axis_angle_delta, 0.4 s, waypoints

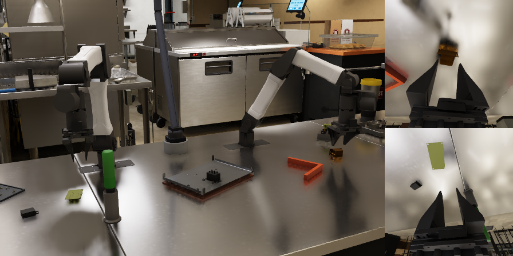R 327 -430 900, 16 -3 -99, 14 99 -1, 32. L 339 544 813, 1 0 -100, 23 97 0, 46. Camera 1538 -589 1307, -89 38 -26, 40 92 -2

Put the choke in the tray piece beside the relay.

left position: 0.1 -0.3 -2.6; rotation: -0.99 -0.12 -0.11 0.4
